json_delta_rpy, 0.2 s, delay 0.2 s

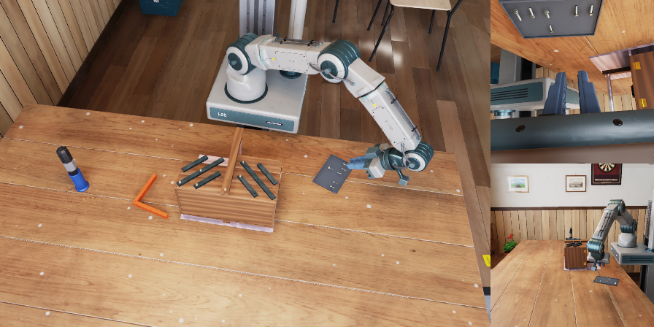R 325 419 889, -25 -69 -68, 95 -32 -2, 13. Base. Camera 1179 246 1937, -59 -13 -80, -22 98 0

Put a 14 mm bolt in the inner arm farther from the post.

{"arm": {"position": {"x": -8.5, "y": 2.9, "z": -26.7}, "rotation": {"roll": -1.6, "pitch": 0.6, "yaw": -0.2}}}
